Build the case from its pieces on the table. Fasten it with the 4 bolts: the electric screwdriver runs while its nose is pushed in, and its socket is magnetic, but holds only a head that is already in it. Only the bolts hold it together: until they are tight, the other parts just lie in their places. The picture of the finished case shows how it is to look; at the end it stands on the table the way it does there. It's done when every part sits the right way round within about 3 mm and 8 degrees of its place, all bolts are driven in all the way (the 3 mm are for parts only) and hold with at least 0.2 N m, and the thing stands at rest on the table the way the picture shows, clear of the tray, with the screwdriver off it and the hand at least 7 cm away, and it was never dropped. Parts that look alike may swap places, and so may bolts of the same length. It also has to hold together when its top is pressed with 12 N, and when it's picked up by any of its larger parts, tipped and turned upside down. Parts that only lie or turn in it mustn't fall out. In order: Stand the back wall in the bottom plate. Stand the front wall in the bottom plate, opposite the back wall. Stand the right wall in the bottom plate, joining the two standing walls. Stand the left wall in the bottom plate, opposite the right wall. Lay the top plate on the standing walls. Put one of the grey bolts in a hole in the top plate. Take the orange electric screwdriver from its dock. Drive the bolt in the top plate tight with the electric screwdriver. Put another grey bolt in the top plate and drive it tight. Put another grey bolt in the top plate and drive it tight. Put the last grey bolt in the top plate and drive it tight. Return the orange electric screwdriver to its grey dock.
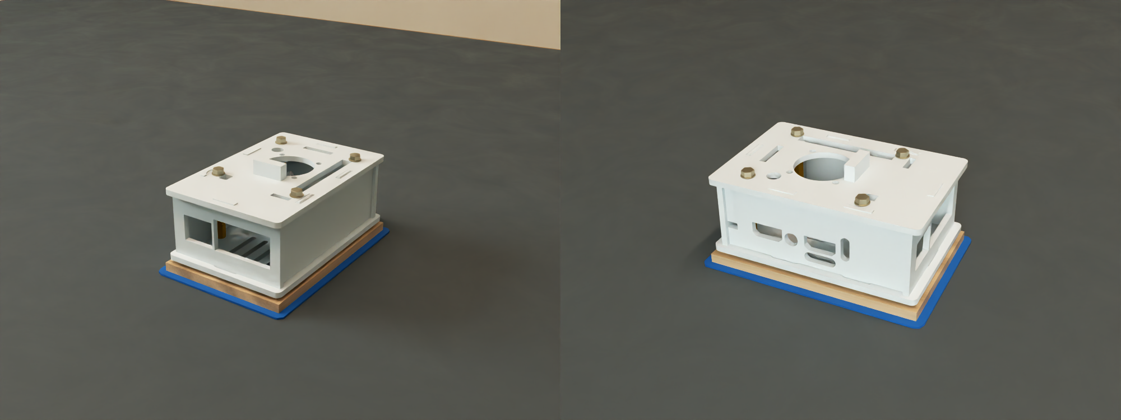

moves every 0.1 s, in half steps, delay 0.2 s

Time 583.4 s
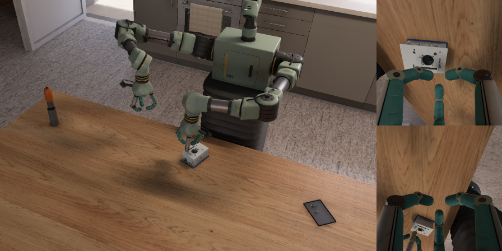C538 R460745599500600500565500576026t500479632i518510632m482510632e436682665 L511765560494600504490504401026t500521632i518489632m482489632e585701549

R505410504e513456501
R505428504
R504448502
R503464501
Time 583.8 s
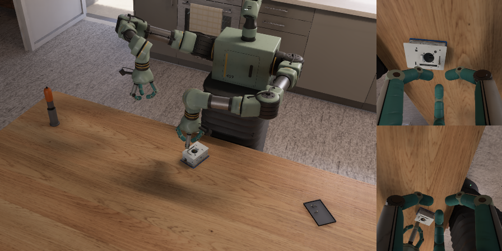C538 R460730600500600499565500576026t500479632i518510632m482510632e438675666 L511762560494600504490504401026t500521632i518489632m482489632e585700549

R501476502
hold
hold
hold
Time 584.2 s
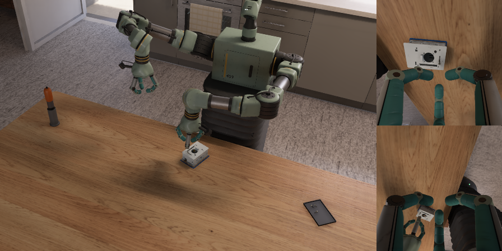C538 R460724600500600500565500576026t500479632i518510632m482510632e439673666 L511762560494600504490504401026t500521632i518489632m482489632e585700549

hold
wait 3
B500496500
B500489500
B501481500
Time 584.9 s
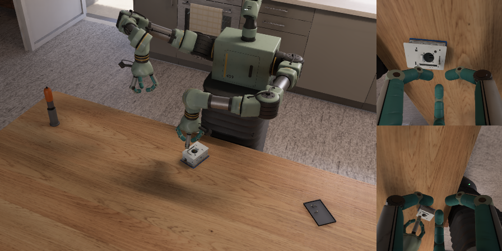C538 R460724600500600500565500576026t500479632i518510632m482510632e438673666 L511762560494600504490504401026t500521632i518489632m482489632e584700549

R495500503 B501474500
B501466500
B501460501
B501454501
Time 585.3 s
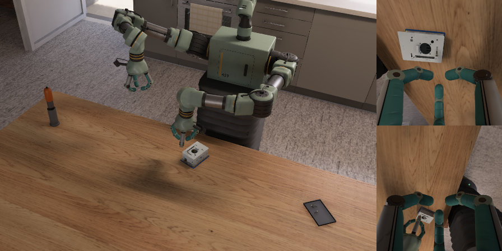C538 R451724603500600500565500576026t500479632i518510632m482510632e429673670 L502762563494600504490504401026t500521632i518489632m482489632e575700552

L501496502 B501449501
B501443500
B501439500
B501436500
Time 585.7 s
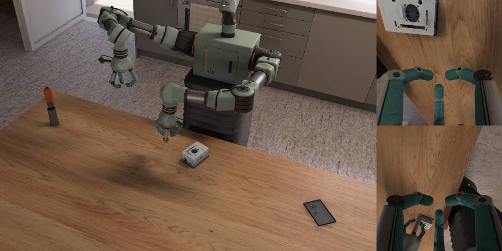C538 R432724610500600500564500576026t500479632i518510632m482510632e410673677 L483762570494600504491504401026t500521632i518489632m482489632e556700559

B502434501
B502433501
B502432501
B501433501
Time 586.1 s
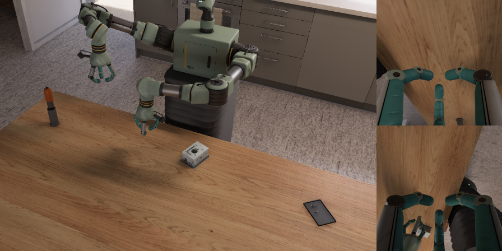C538 R406724619500600500564500577026t500479632i518510632m482510632e385673686 L458762579495600504491504400026t500521632i518489632m482489632e531700569

B501434501
B501436500
B502438500
B502442501
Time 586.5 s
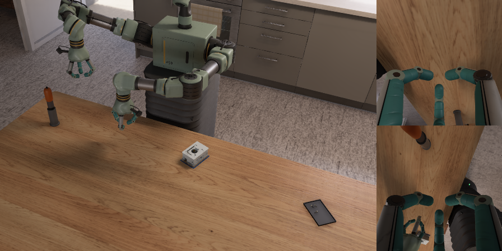C538 R381724628500600500564500577026t500479632i518510632m482510632e359673695 L433762589494600504491504400026t500521632i518489632m482489632e506700578

B502447501
B501453500
B501459500
B501465501
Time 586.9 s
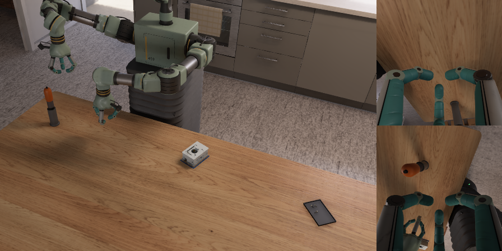C538 R362724635500600500564500577026t500479632i518510632m482510632e343673700 L414762595495600504491504400026t500521632i518489632m482489632e490700584

B501472501
B500479500
B500487500
B500494500
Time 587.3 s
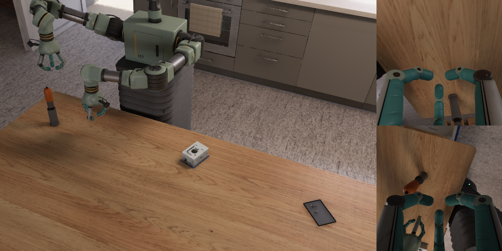C538 R349724640500600500564500577026t500479632i518510632m482510632e327673706 L401762600495600504491504400026t500521632i518489632m482489632e475700589

hold
hold
hold
hold
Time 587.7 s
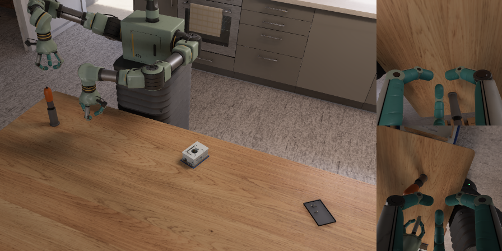C538 R348724640500600500564500577026t500479632i518510632m482510632e326673706 L400762600494600504491504400026t500521632i518489632m482489632e473700590

hold
hold
hold
hold
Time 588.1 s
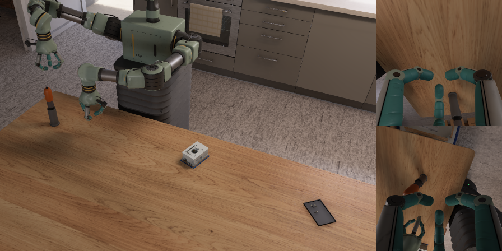C538 R348724640500600500564500577026t500479632i518510632m482510632e326673707 L399762601495600504491504400026t500521632i518489632m482489632e473700590

hold
hold
hold
hold
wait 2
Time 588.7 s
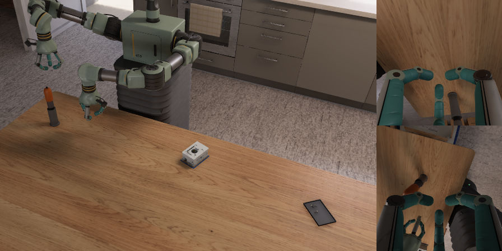C538 R348724640500600500564500577026t500479632i518510632m482510632e326673706 L400762601494600504491504400026t500521632i518489632m482489632e473700590

Rt500498503i502501503m498502503
Rt500485511i513508511m487508511
Rt500467516i532519517m468519517
Rt500450512i545526512m455526512
Rt500455504i540523503m460523503
Rt500472498
Rt500488497
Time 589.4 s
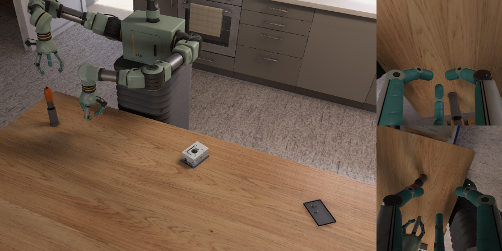C538 R348724640500600500564500577110t500438650i555532650m445532650e326673706 L400762601494600504491504400026t500521632i518489632m482489632e473700590

hold
hold
hold
hold
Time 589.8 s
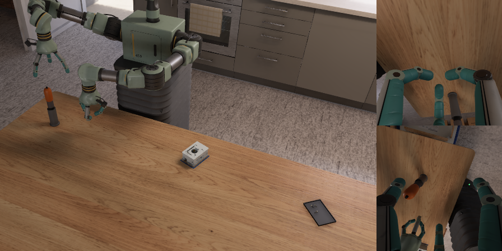C538 R348724640500600500564500577142t500419647i571541647m430541647e326673706 L400762601494600504491504400026t500521632i518489632m482489632e473700590

hold
R508500504501502497500t500503501i498499501m502499501 L510496500
R517508508504506488500t500507502i493496503m507496503 L522494500
R533520513508512473500t500513504i485491505m515491505 L544492497499500498500
R551532521514518457500t500520504i474485505m526485505 L571488495
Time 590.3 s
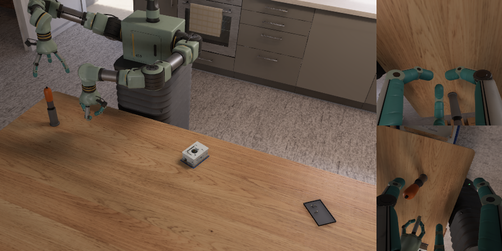C538 R348724640500600500564500577142t500420647i570541647m430540647e326673706 L400762601494600504491504400026t500521632i518489632m482489632e473700590

R568546529521526442500t500518503i476486504m523486504 L598486491498500497500
R584558534527534430500t500519501i474485500m525485500 L621482492
R592560539533540421500t500509499i488493498m512493498 L635480492498500497500
R589554538537546416500t500512498i486492496m514492496 L645476493498500497500
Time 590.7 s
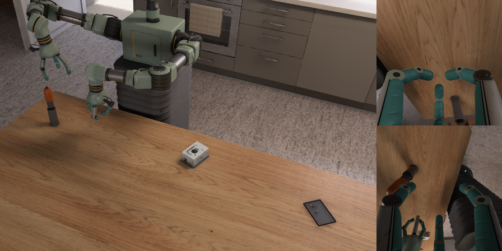C538 R358731644527596508569475567086t500443651i541524653m458524653e323681707 L412761599495600503491503400026t500521632i518489632m482489632e485698586

R581542534540550417500t500496496i511506495m490506495 L648474493497500495500
R571530529544554419500t500489496i520512496m480512496 L651476494
R559518525548556421500t500483497i524514497m476514497 L645478493498500494500
R545510520552558423500i516509498 L638478493
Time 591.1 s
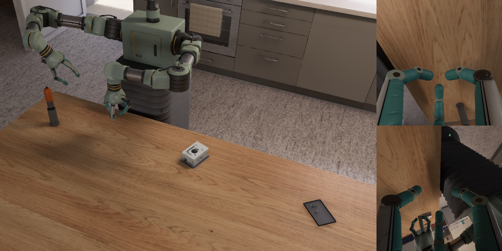C538 R372738650567573513563435541084t500445648i541524648m459524648e321693711 L434757598497600501491501400026t500521632i518489632m482489632e505695582

R531502513556560426500 L621480492499500496500
R513496508558562426500t500498500 L599482495499500496500
R497494502561564429500 L575486497498500497500
R481492496562564431500 L552492498
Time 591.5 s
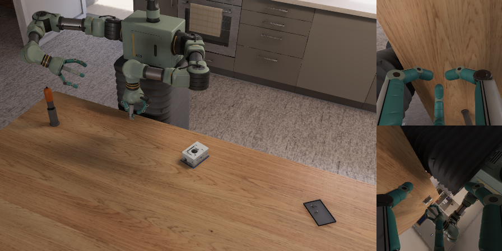C538 R378739652592538504538408503115t500434646i557532647m444532647e321701719 L453754596499600501492501400026t500521632i518489632m482489632e523693582

R466494492564564434500 L533494499
R452496487567564435500
R439500486568562436500
R425506483569562438500
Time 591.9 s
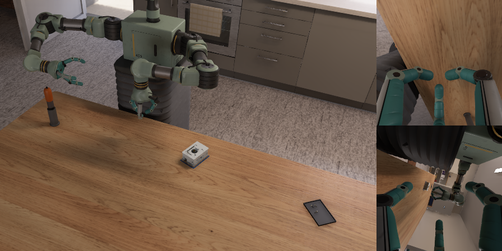C538 R375737650597506479498407464115t500434646i557533646m443533646e322706728 L459754596500600500492500400026t500521632i518489632m482489632e529692583

R414512484569562441500
R408518486569562441500
R401528490570560443500
R393536493570560443500
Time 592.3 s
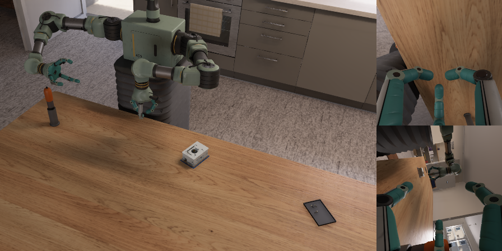C538 R362738646585490448456432442115t500434646i557533646m443533646e324707737 L460753596500600500492500400026t500521632i518489632m482489632e529692583

R388542496566558445500
R391544497561556448500e517502546
R402542499553550454500
R421536498542542462500
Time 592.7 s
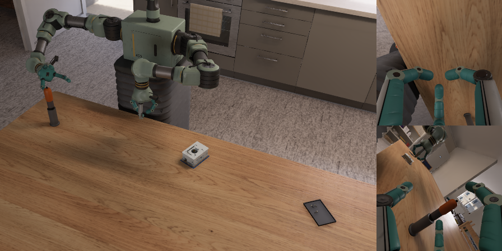C538 R345744644562492422423471443115t500434646i557533646m443533646e327707745 L460753596500600500492500400026t500521632i518489632m482489632e529692583

R441526499531532471500
R460518498521522481500
R477510499512514489500
R488504501505508494500
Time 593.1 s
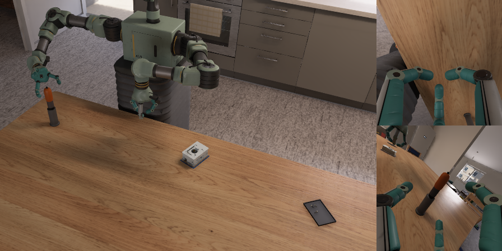C538 R333750644544499410410496456115t500434646i557533646m443533646e328707748 L460753596500600500491500400026t500521632i518489632m482489632e529692583

hold
hold
hold
hold
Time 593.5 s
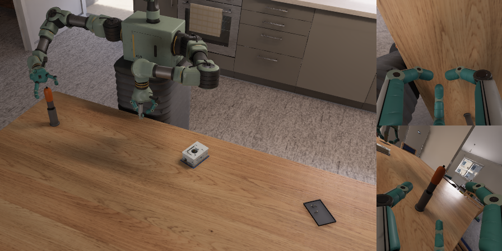C538 R331751643541500409409500459115t500434646i557533646m443533646e328707749 L460753596500600500492500400026t500521632i518489632m482489632e529692583

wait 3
R505496494
R512496482
R521496464
R534496443
R543494425
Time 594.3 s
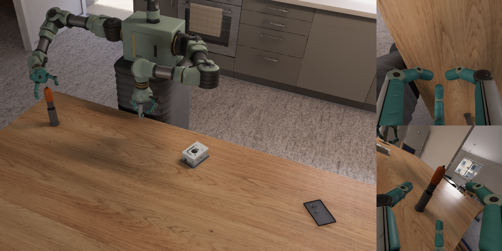C538 R332751641541500409409500459115t500434646i557533646m443533646e328707748 L460753596500600500491500400026t500521632i518489632m482489632e529692583

R552494406
R556494398
R558498397
R556498401
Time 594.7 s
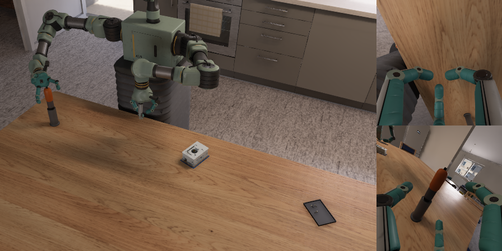C538 R339750629541500409409499459115t500434646i557533646m443533646e325709739 L460753596500600500492500400026t500521632i518489632m482489632e529692583

R552500406
R546498415t500503500i498499500m501499500
R539500430t500509501i492496501m508495501
R532498444t500515501i483491501m517490501
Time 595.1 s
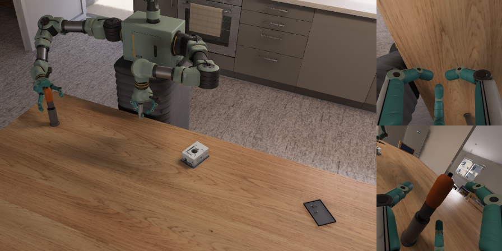C538 R347751614542500409409500458115t500434646i557533646m443533646e322711726 L460754596500600500492500400026t500521632i518489632m482489632e529692583

R529498454t500522499i473485499m527485499
R528496459t500519498i476486497m524487497
R526496463t500523495i474485492m526485492
R523496470t500517496i484491494m516491494
